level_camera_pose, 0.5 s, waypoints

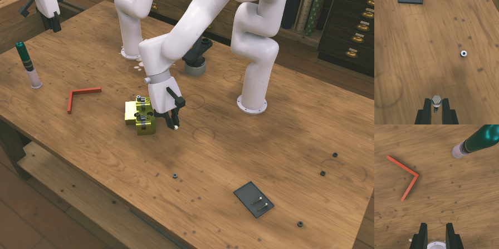R -514 657 1171, 0 100 0, -68 0 74, 23. L -46 814 800, 26 89 -38, -80 -2 -60, 14. Camera 947, 0 72 69, 100 -1 0
R371664543500600500432500574023 L488703450526589462420498440014

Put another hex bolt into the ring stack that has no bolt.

R372664543 L473700472507573432401497487006
